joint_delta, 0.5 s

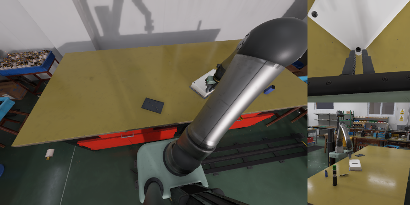R joints 45 24 2 111 4 39 -28, 415 -328 81, 13 -4 -99, -29 -96 0, 13. Torso joints 403. Base. Camera 2 139 642, 55 -9 -83, -16 -99 0

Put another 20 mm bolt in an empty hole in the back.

R498480499488499532503500 B500500500
